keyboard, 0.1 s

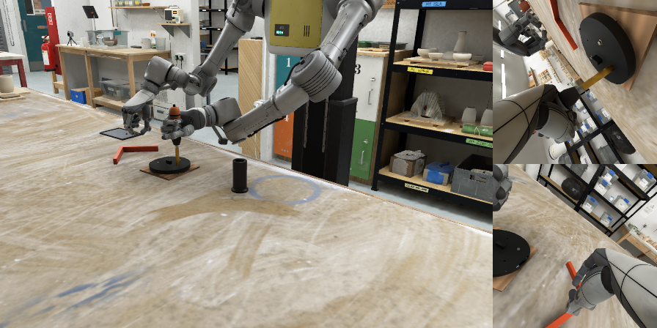R -359 383 1306, 0 100 0, -70 0 -72, 0, tips 18 39 122, 19 63 124, 7 47 80, -11 43 71. L -222 324 1082, -31 8 -95, 95 -4 -31, 0, tips 22 -64 115, 22 -41 73, 6 -40 72, -10 -37 66. Base. Camera 457, 0 35 94, 100 -1 0

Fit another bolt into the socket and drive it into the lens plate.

R> x1
